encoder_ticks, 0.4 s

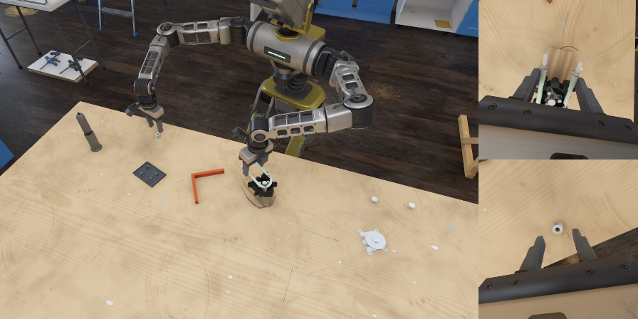R joints 84 57 -96 85 -92 79 -152, 484 -349 60, -1 0 -100, 0 -100 0, 48. L joints 103 37 -111 97 -77 72 130, 460 144 121, -2 -10 -100, -97 26 0, 61. Torso joints 354. Base. Camera 1054 530 1002, -52 -39 -76, -60 80 -1
3002,2702,956,3011,1001,2944,316,48,3220,2469,783,3147,1175,2869,3529,61,354,0,0,2048

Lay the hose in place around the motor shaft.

3002,2702,956,3010,1001,2944,316,48,3217,2470,781,3147,1171,2865,3529,52,354,0,0,2048
